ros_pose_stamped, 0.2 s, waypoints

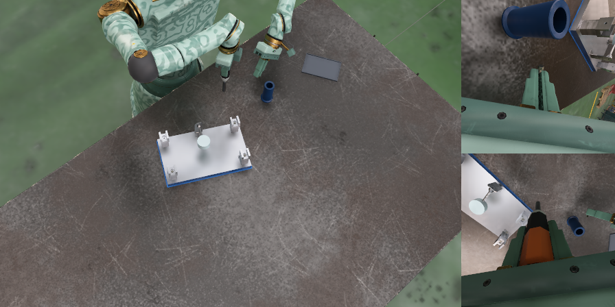R 397 -38 290, 1 0 -100, -54 84 -1, 30. L 386 143 75, 22 -66 -72, -9 -75 66, 3. Base. Camera 1129 -754 1795, -29 31 -90, 65 76 6
right_pose: {position: {x: 0.3973, y: -0.0379, z: 0.2898}, orientation: {x: -0.283, y: 0.959, z: -0.003, w: 0.003}}
right_gripper: {position: 0.0297}
left_pose: {position: {x: 0.3857, y: 0.1435, z: 0.0752}, orientation: {x: 0.927, y: -0.001, z: 0.121, w: 0.356}}
left_gripper: {position: 0.0026}
base: {forward: 0.0000, left: 0.0000, turn_left: 0.000}

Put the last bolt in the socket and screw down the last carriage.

right_pose: {position: {x: 0.3974, y: -0.0379, z: 0.2907}, orientation: {x: -0.286, y: 0.958, z: -0.002, w: 0.003}}
right_gripper: {position: 0.0003}
left_pose: {position: {x: 0.3791, y: 0.0538, z: 0.0926}, orientation: {x: 0.819, y: -0.259, z: 0.302, w: 0.413}}
left_gripper: {position: 0.0002}
base: {forward: 0.0000, left: 0.0002, turn_left: 0.000}
